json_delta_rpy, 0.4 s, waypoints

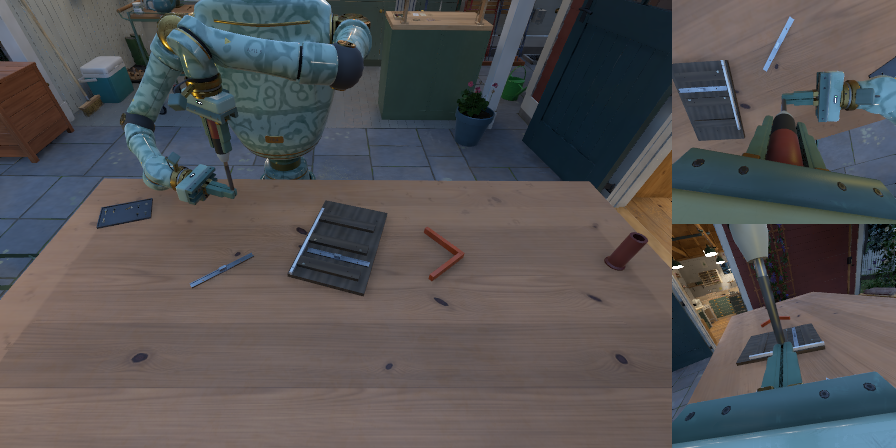R 445 -72 152, 27 96 -9, 96 -27 0, 2. L 448 -65 297, 0 0 -100, -55 -84 0, 32. Base. Camera 1119 200 690, -72 0 -69, -1 100 1

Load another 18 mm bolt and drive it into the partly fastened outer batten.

{"right": {"position": {"x": 0.0, "y": 0.1, "z": 0.3}, "rotation": {"roll": 0.1, "pitch": 0.0, "yaw": 0.0}, "grip": 0.00}, "left": {"position": {"x": -0.4, "y": 2.3, "z": 0.2}, "rotation": {"roll": 0.0, "pitch": 0.1, "yaw": -22.3}, "grip": 0.20}}
